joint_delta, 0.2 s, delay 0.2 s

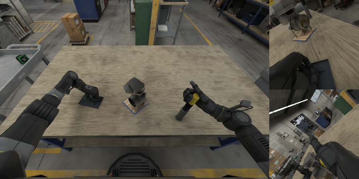R joints -19 49 7 113 138 -40 0, 362 -221 1000, 0 100 0, 100 0 0, 0, tips 65 95 80, 22 50 77, 5 48 77, -12 47 78, -30 53 78. L joints 53 27 -41 32 88 -90 -95, 493 277 762, -21 -6 -98, -1 100 -6, 0, tips 18 -41 105, 19 -55 107, 6 -45 63, -10 -43 56, -21 -42 51. Torso joints 327. Base. Head 0 50. Camera 78 -1 1413, 63 0 -78, 0 -100 0

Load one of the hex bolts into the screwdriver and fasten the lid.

R479602571593526579611500t499501499i500500497m500500497r500500497l500500500 L490536516603518472584500t500496498i501505498m500500502r499500501l500501502 B500500500
